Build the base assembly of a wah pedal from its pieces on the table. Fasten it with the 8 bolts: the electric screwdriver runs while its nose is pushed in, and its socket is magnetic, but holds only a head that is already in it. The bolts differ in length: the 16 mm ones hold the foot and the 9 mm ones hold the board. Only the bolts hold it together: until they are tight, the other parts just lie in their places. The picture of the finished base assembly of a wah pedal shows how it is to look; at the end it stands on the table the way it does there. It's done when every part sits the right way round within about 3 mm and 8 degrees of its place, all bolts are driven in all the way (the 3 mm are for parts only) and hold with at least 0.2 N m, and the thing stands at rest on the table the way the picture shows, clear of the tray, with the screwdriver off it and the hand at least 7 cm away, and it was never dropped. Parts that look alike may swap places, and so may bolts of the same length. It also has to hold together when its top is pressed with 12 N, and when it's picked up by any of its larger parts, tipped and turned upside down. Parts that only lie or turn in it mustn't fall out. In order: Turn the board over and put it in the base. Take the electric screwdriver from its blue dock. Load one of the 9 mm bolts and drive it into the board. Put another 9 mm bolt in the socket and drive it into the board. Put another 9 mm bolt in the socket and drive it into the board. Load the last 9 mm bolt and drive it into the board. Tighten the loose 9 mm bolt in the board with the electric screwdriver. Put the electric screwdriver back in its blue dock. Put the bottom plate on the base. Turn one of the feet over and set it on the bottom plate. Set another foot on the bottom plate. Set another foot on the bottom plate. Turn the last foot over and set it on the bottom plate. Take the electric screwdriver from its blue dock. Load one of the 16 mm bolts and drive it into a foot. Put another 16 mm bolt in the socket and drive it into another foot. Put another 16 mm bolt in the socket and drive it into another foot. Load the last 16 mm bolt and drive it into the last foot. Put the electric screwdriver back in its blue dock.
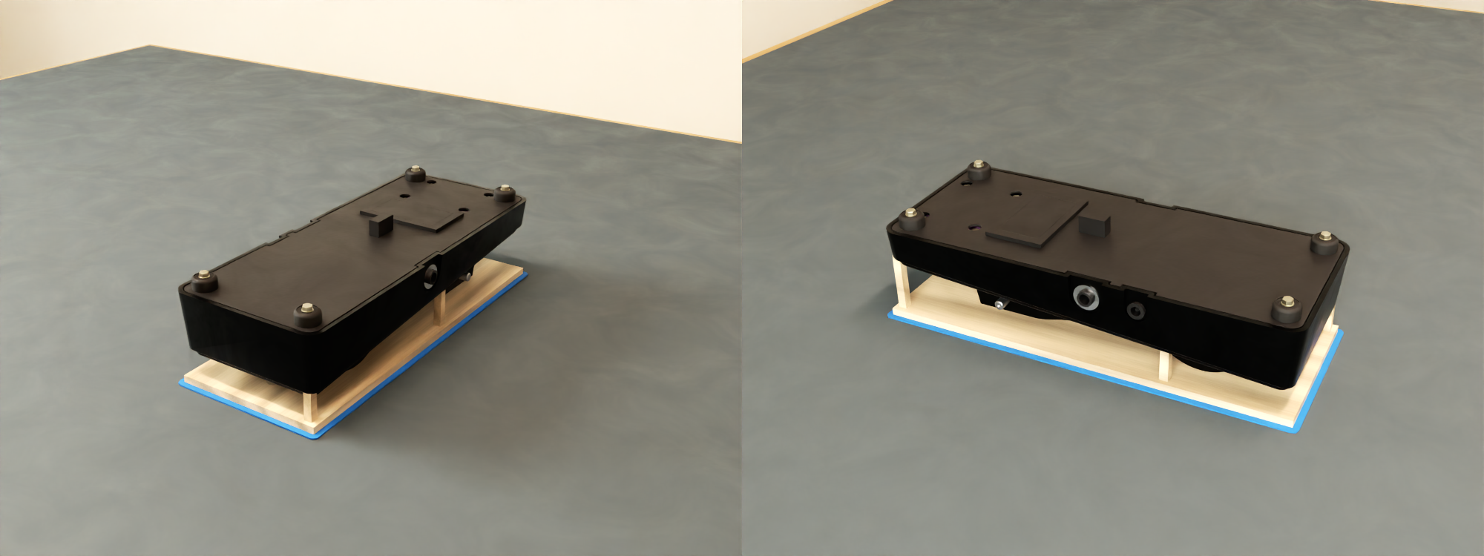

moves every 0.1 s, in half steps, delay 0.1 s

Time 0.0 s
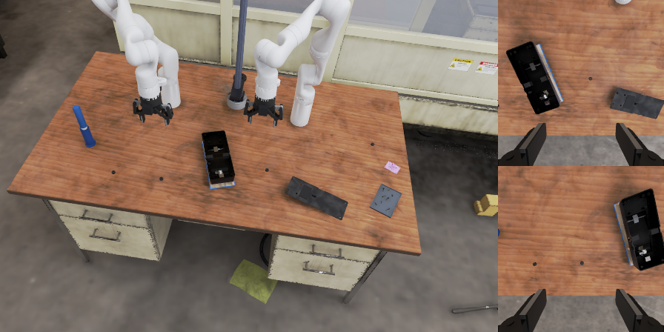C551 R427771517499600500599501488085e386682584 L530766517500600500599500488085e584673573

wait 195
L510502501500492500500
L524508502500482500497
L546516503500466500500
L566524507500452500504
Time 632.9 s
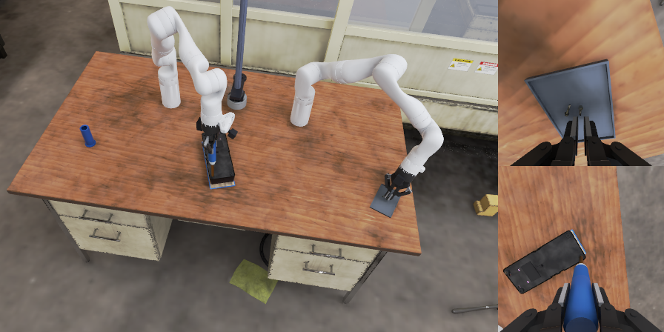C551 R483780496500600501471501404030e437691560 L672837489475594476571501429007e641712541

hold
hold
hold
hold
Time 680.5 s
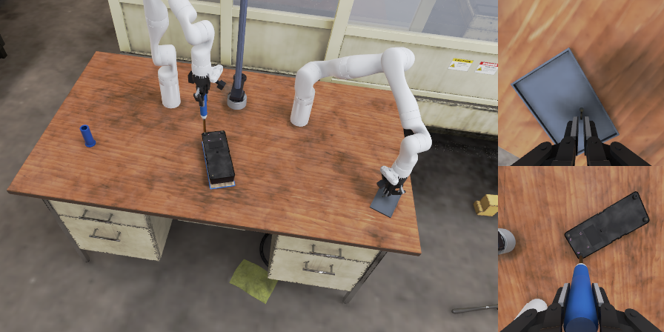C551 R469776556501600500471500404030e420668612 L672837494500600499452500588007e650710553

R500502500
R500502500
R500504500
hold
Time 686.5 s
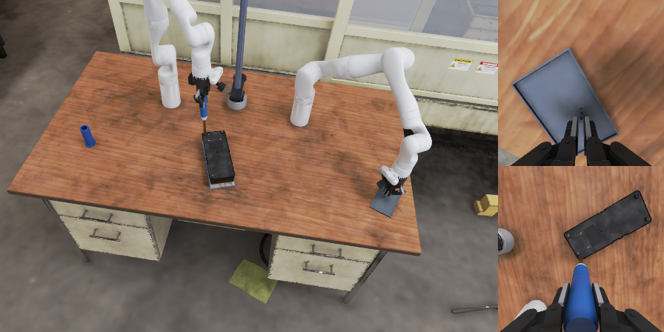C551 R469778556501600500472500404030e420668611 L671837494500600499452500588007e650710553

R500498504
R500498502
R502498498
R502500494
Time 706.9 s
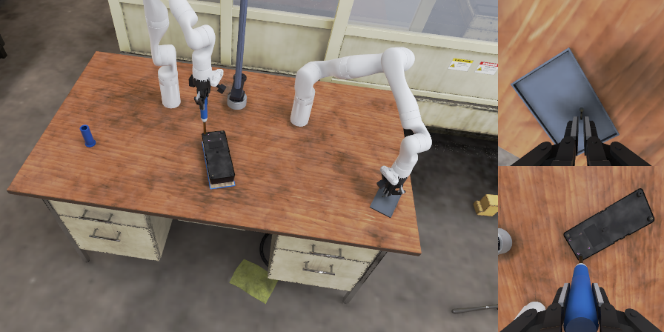C551 R469780556501600500472500404030e421669610 L671837494500600499452500588007e650710553

R498480502 L502516502
R500470502 L502520502502504500500
R502464498 L500514500
R500472498
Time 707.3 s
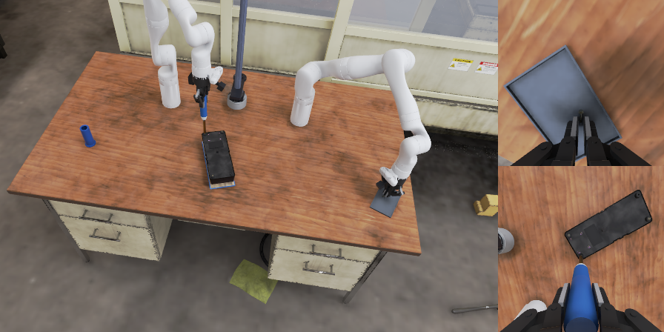C551 R469777556501600500472500404030e420668612 L672840494500600500454500589007e651711552

R500484500 L500502500
hold
hold
hold
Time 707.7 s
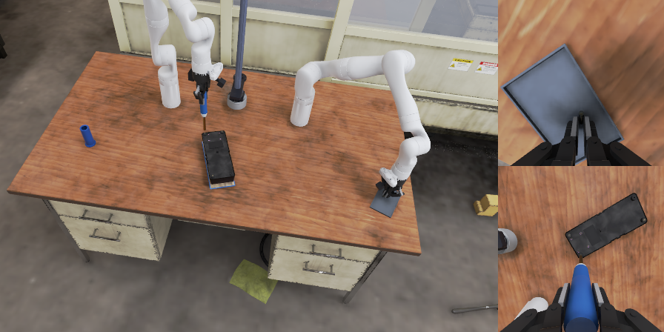C551 R469773556501600500472500404030e420668613 L672840494500600500455500589006e651712552

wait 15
L500502500500500500497
hold
hold
hold
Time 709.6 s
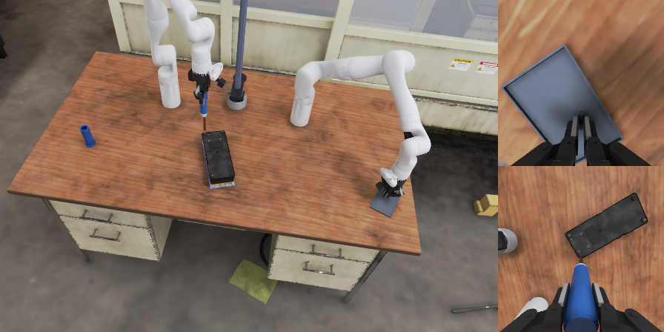C551 R469773556501600500472500404030e420668613 L672840494500600500455500589002e651712552

hold
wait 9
R502498498 L498498500
R515498485500504496500 L496484500
R532500470499510490500 L486470499500502502500
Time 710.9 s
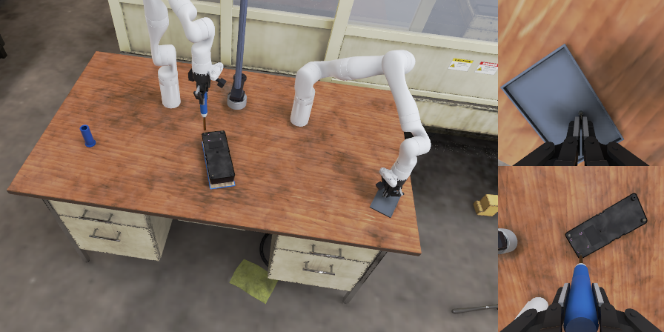C551 R470773555502600500471501404030e420668612 L671840495499600500454499589002e651712552

R550500449499516484500 L460464495499508508500
R563498434499518480500 L432474493501512514500
R570498421500520478500 L410486492503516520500
R572500419500522476500 L398494491500518522500
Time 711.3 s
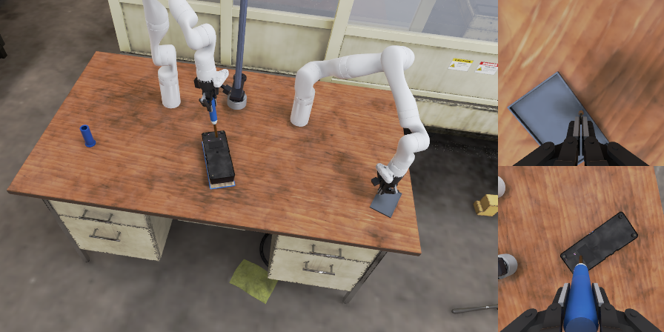C551 R481773544513599499461504408030e422670604 L662834493493600500460497592002e649709554

R572498417500522476500 L392500492500518524500
R574496417502522476500 L390502492500518524500
R576498419502522476500 L393502488498518524500
R578504419504522474500 L390504490498518526500
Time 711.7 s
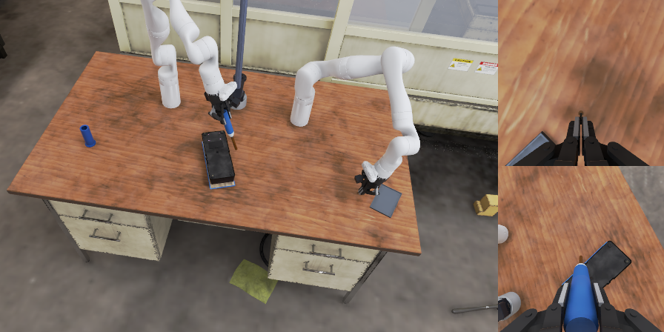C551 R498774525530595497447514417030e426675586 L636834491475597503476491597002e650711552

R578506419504522474500e521530437 L392504492498518526500
R576512419506522474500 L392504492496518524500
R576522425506522472500 L392506492496518524500
R571532427506522472500 L394504490494518526500e517540481
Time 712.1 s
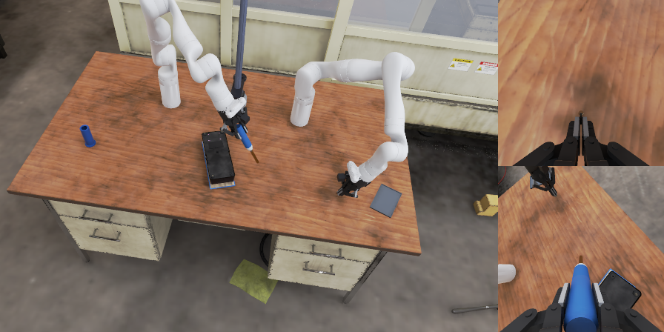C551 R514777508546588495438529427030e430683572 L614835489459591505491490599002e651716548

R567542431508520473500 L394504490494516526500
R565548434508518474500 L396502491492516526500
R564554440508518476500 L397502489492516524500
R564554448508514478500 L405502489492514522500
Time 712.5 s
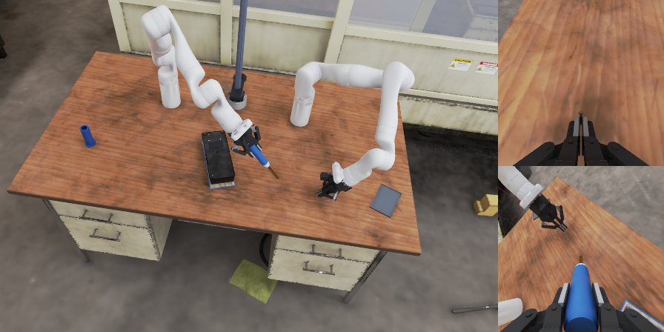C551 R528787495560580493435544438030e433694556 L592836487444583507504494600002e654724543

R557550460505510484500 L417500490495512520500
R546546473503506490500 L436502495495508518500
R533530486500504494500 L458498495495504512500
R519518493 L472498498497502508500
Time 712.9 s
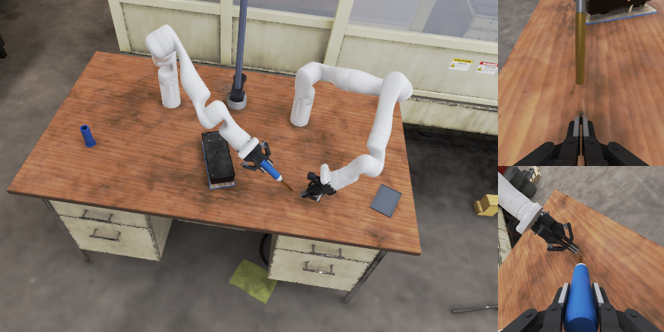C551 R537797489565575492435550443030e436702548 L578836486436576508511499599002e654730540

R508506499 L486498497
hold
hold
L502498500
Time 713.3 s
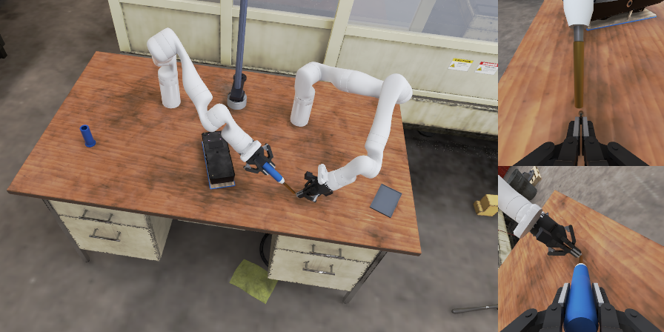C551 R539798488566575492435551443030e438704547 L576836485434575508512500599002e654732539

hold
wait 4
R500498500500500498500
hold
hold
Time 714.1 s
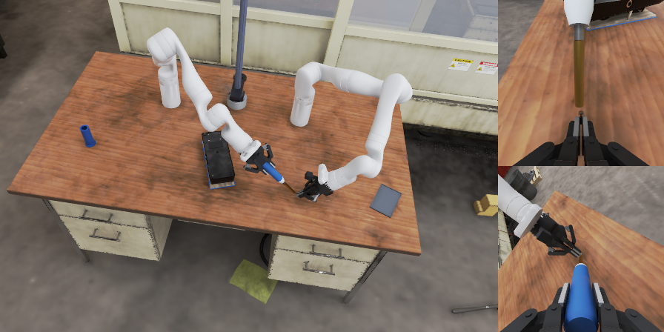C551 R539798488566575492436551443030e438704547 L576836485434575508511500599002e654732539

hold
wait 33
R504498502
R506498502
R508500503
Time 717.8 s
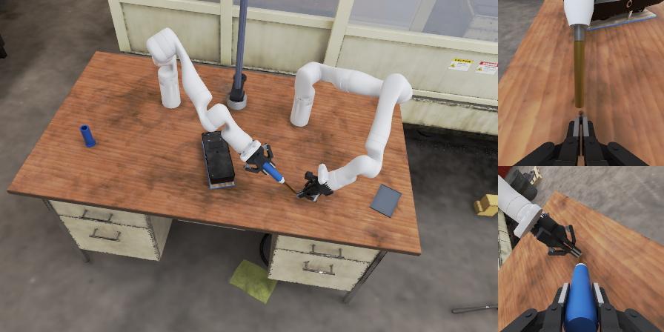C551 R539798489566575492436551443030e437704547 L576836485434575508511500599002e654732539

R504500500
R504502500
hold
hold
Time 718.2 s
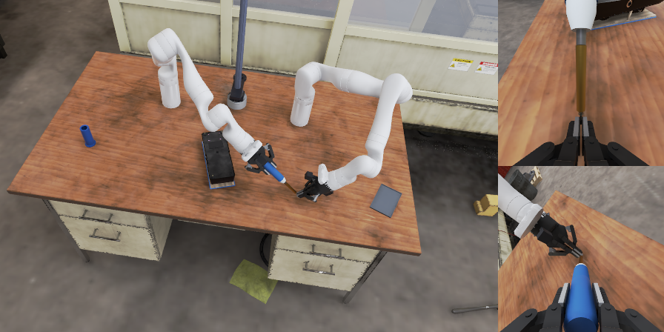C551 R541799489566575492436551443030e439705546 L576836485434575508511500599002e654732539

R500498498
hold
R502498498
R502500500
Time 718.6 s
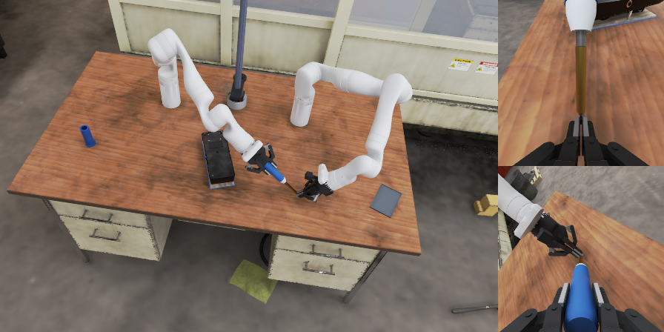C551 R541799489566575492436551443030e439705546 L576836485434575508511500599002e654732539

R502500500
R502500500
hold
R502500500
hold
R502500500
R502502500
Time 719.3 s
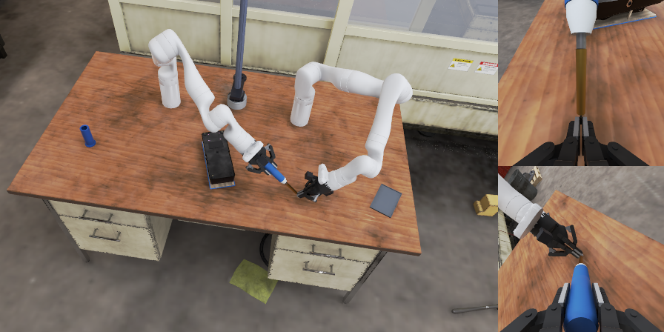C551 R541799489566575492436551443030e439705546 L576836485435575508511500599002e654732539

R500498500 L500498500
L500498500
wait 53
R500500500
R498502500
R496504500
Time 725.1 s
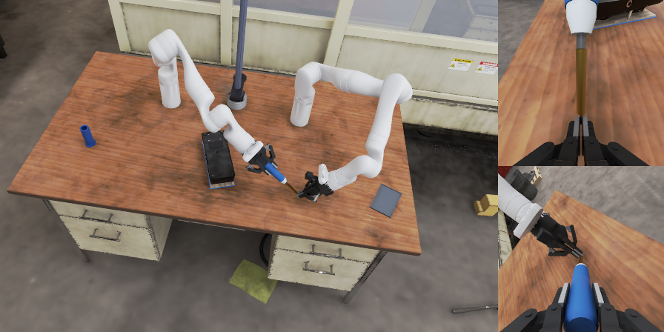C551 R541799489566574492436551443030e439705546 L576836485434575508511500599002e655732539

hold
R500500498
R502498498508510499500
R504498498518520497500
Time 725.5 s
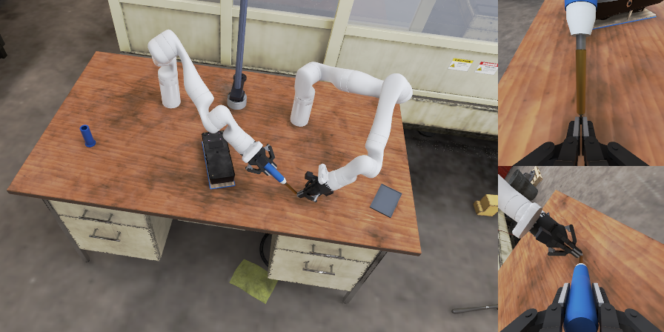C551 R541800488566574492436552444030e439705546 L576836485434575508511500599002e654732539

R502498500522526498500
R504498502522528498500
R502500504522528498500
R500500504524528496500
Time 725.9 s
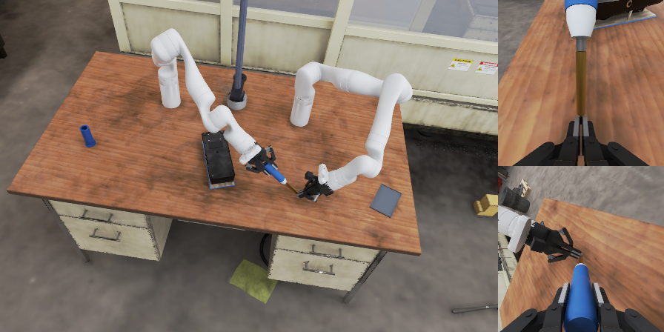C551 R541800489566575492427561469030e442704548 L576835485434575508512500599002e655732539

R498500502524526496500
R498502500524526498500
R500500498524526498500
R500502498524526498500
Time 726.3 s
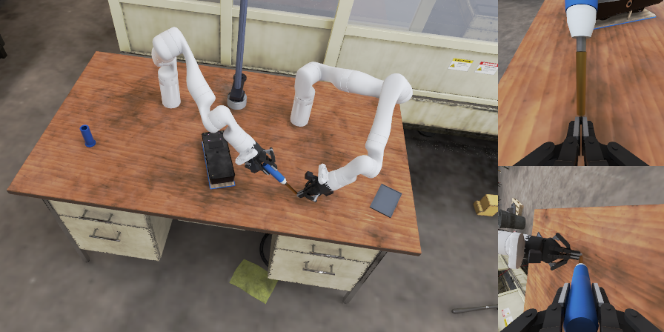C551 R541800489566575492425566495030e443704549 L576836485434575508512500599001e655732539

R500502498524528498500
R502500498524528498500
R502500500524528498500
R502500500522526498500
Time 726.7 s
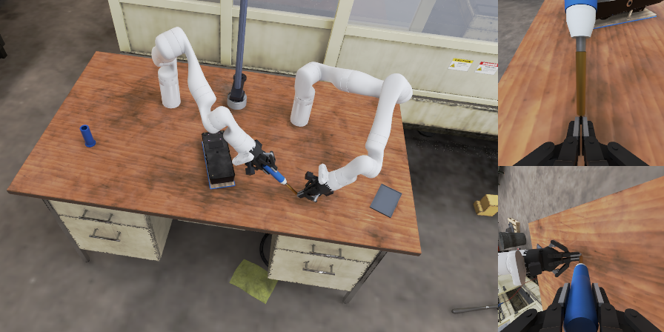C551 R541800489566575492428566519030e445704549 L576836485435575508511500599002e655732539

R502500502522526498500
R502500504524528498500
R500500502524528498500
R500500502524526498500
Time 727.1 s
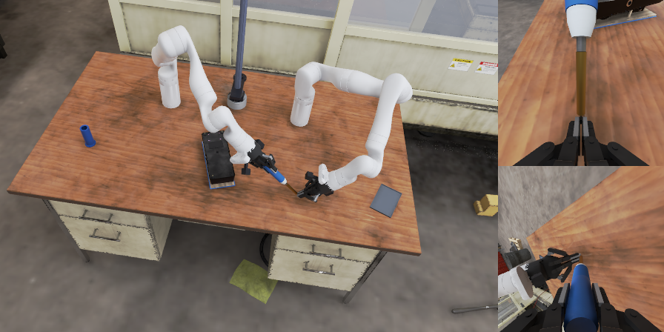C551 R541800489566575491435562544030e447703551 L576836485435575508511500599002e654732539

R500502500524526498500
R500502500524526498500
R500500500522526498500
R500500500514516499500
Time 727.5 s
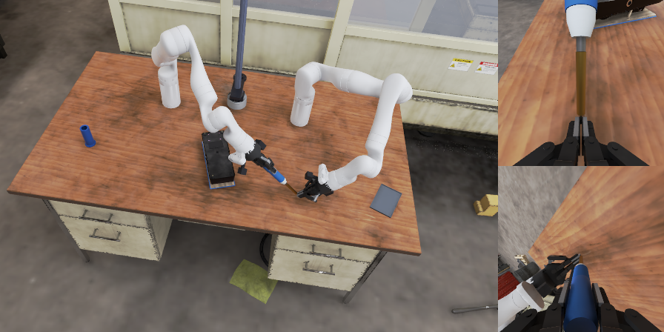C551 R541800489566575491449553568030e449702552 L576836485435575508512500599001e654732539

R500500500506506500500
R502500500
hold
hold
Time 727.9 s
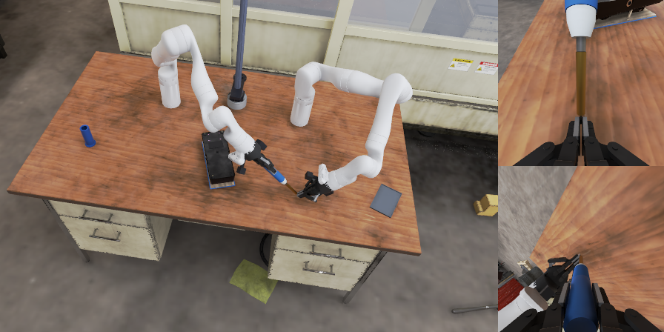C551 R541800489565575491451551570030e450702552 L576836485435575508511500599001e654732539

hold
R500500500e492502493
hold
hold
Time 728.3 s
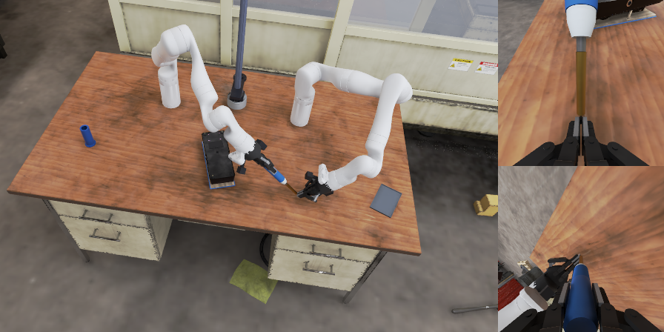C551 R541800489565575491450551570030e449702552 L576836485435575508512500599001e654732539

hold
hold
R502500500500500500500
hold
R500500500
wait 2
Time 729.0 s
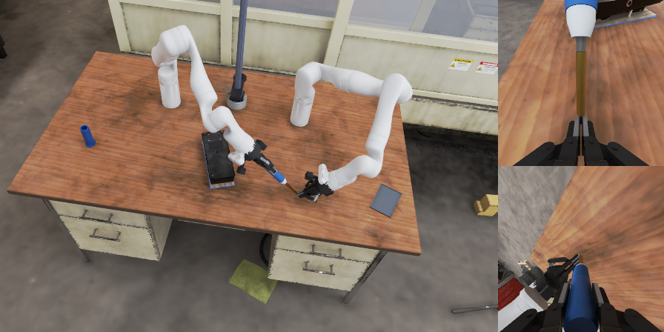C551 R541800489566575491451551570030e448703552 L576836485435575508511500599001e654732539

hold
hold
hold
hold
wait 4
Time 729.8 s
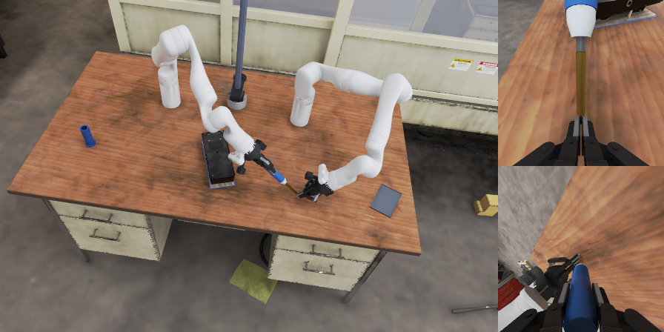C551 R541800489566575491451551570030e448703552 L576836485435575508511500599001e654732539

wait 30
L500500500500500500504
hold
hold
hold
hold
